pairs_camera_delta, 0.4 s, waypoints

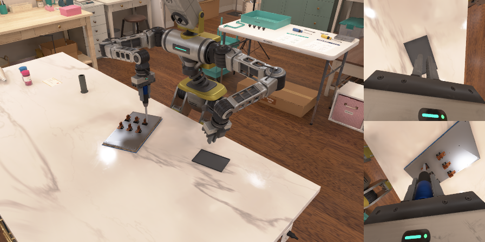R -183 -119 1553, 2 85 53, -71 38 -60, 31. L 129 83 1361, -15 62 77, 89 -26 39, 11. Base. Camera 1683, 0 -84 -54

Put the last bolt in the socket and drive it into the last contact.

R: position x=-2 y=+0 z=+2 rotation rx=+0.1 ry=+0.1 rz=-0.1 grip=-31 | base forward=+0 left=+0 turn_left=+0.0
